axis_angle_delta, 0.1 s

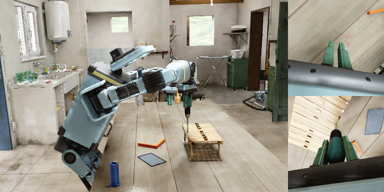R 536 -167 1048, 0 -1 -100, -75 -66 1, 31. L 469 254 959, 0 -34 -94, -77 -60 22, 10. Base. Camera 320 -1681 1416, -2 98 -20, 100 1 -3

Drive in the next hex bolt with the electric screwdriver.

right position: 0.0 0.1 -0.5; rotation: 1.00 0.02 0.00 0.1; gripper: 0.0
left position: 0.0 0.0 0.0; rotation: -0.14 0.16 0.98 0.1
